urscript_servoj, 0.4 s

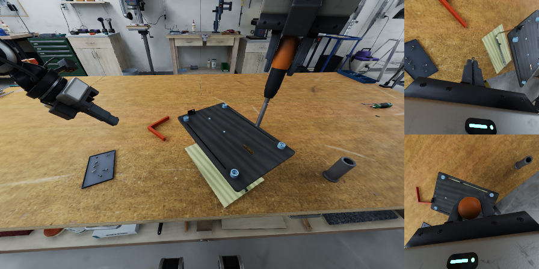R joints 140 38 -104 104 -70 97 -90, 418 -173 364, 33 -15 -93, -48 -88 -3, 35. L joints 101 73 -88 111 -70 70 25, 444 243 217, 26 -47 -85, -28 -88 39, 2. Torso joints 325. Base. Head -2 42. Camera 123 -3 445, 74 -3 -67, -3 -100 0
servoj([2.4400, 0.6646, -1.8167, 1.8147, -1.2195, 1.6968, -1.5644]) # right
rq_move(175) # right
servoj([1.7617, 1.2686, -1.5413, 1.9307, -1.2291, 1.2253, 0.4298]) # left
rq_move(251) # left
set_torso([0.325])
set_base([0.000, 0.000, 0.0000])
set_head([-0.0341, 0.7340])

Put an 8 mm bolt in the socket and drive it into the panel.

servoj([2.3819, 0.4971, -1.7107, 1.7801, -1.2902, 1.5372, -1.8331]) # right
rq_move(198) # right
servoj([1.6619, 1.2126, -1.5048, 2.1222, -1.3282, 0.8709, 0.3756]) # left
rq_move(255) # left
set_head([-0.0354, 0.7340])
